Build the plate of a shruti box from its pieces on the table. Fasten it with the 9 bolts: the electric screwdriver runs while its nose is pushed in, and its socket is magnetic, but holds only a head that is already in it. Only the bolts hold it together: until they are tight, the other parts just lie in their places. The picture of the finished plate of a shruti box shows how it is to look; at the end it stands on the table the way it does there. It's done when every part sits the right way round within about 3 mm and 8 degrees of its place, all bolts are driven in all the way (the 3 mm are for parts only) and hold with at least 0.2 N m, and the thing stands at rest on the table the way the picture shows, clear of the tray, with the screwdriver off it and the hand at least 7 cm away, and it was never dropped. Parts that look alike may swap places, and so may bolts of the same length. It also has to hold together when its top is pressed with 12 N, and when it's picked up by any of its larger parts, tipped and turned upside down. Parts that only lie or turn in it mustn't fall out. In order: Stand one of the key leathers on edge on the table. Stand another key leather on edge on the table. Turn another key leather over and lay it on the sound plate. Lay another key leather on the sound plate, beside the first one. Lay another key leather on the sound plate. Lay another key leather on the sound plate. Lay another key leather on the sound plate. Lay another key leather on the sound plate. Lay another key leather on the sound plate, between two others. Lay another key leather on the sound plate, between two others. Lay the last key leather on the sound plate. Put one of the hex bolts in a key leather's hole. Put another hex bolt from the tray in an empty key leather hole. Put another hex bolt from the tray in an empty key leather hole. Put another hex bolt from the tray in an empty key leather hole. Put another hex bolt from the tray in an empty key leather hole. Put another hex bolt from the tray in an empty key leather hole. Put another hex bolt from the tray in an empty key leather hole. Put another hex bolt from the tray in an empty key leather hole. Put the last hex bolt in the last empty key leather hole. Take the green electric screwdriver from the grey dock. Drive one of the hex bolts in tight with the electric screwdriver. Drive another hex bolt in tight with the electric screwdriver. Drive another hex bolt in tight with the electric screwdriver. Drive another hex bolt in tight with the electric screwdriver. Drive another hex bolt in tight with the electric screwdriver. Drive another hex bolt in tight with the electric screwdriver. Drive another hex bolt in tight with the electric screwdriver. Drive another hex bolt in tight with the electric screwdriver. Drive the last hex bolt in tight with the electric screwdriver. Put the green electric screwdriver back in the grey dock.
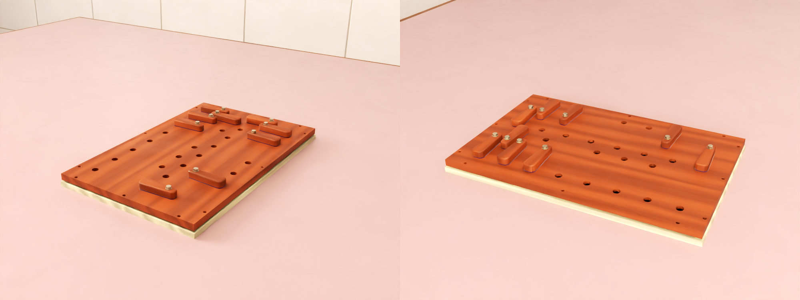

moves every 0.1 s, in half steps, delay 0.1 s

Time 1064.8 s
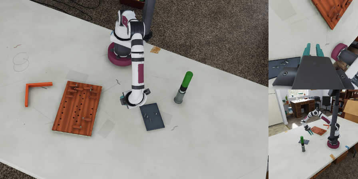C554 R517798445479585548459448575020

R549502488513440478500
R549504488513438480500
R549504488513438480500
R549504488515440479500
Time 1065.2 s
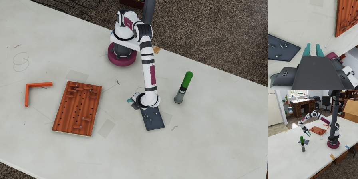C554 R526799442471585544425452544020

R547504488517440481500
R547506490517440483500
R547506490519438483500
R547506490521440482500
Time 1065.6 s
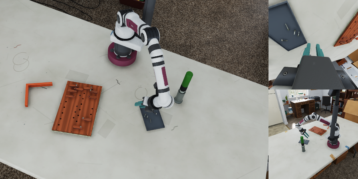C554 R537800439464584540408460500020

R547506490522440484500
R547506490522440484500
R547508492524440486500
R547512492526442486500
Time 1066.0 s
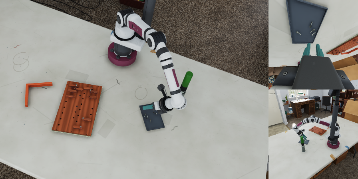C554 R547801437456582536415474455020

R546516495526444488500
R541518493524448488500
R532520495519462491500
R520522497511476494500
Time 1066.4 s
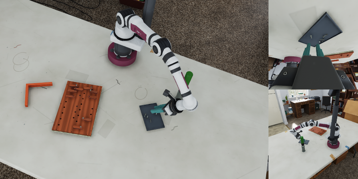C554 R557804435449580532439493421020

R510516498506488497500
hold
hold
hold
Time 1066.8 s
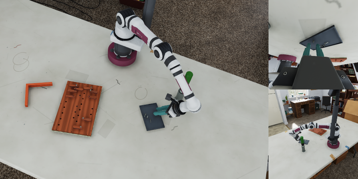C554 R560807435448579531448499415020

hold
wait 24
R500500500500500500490
R502502500
R502506500
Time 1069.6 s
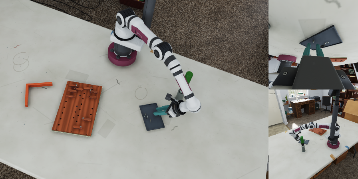C554 R560807435448579531448499415015

R500510500500498500500
R500512500
R502512500
R502510500
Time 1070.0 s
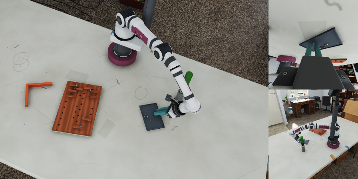C554 R560809435448579531449499414010

R500508500
R500506500
R500504500
R500504500
